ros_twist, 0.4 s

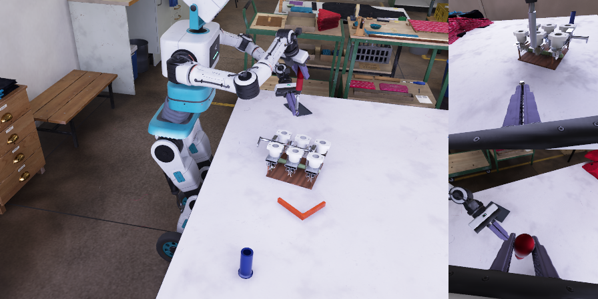R 539 37 331, 35 50 -79, 82 -57 1, 34. L 533 109 103, 37 -81 -46, -91 -42 1, 4. Base. Camera 501 -1699 1041, -15 82 -55, 98 19 2

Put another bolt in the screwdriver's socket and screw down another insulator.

right_twist: {linear: {x: -0.002, y: 0.027, z: 0.000}, angular: {x: 0.00, y: 0.00, z: 0.00}}
right_gripper: {position: 0.000}
left_twist: {linear: {x: -0.016, y: -0.130, z: 0.056}, angular: {x: -0.59, y: -0.30, z: -0.03}}
left_gripper: {position: 0.000}
cmd_vel: {linear: {x: 0.000, y: 0.000}, angular: {z: 0.000}}
